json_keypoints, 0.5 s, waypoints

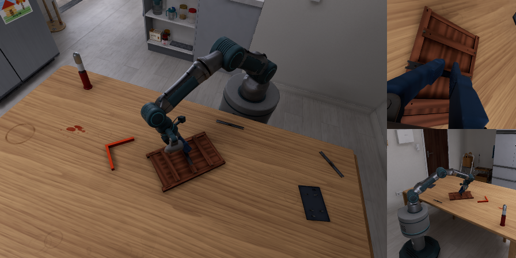R 601 -223 72, -15 53 -83, 68 67 30, 16. Base. Camera 1110 -99 887, -60 -13 -79, -32 94 9
{"arm": {"points": [619.0, -286.7, 171.6, 588.4, -234.7, 66.3, 612.8, -210.8, 77.2]}, "base": [0.0, 0.0, 0.000]}

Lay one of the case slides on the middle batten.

{"arm": {"points": [626.2, -277.8, 152.2, 596.3, -224.0, 48.0, 616.0, -203.0, 57.7]}}
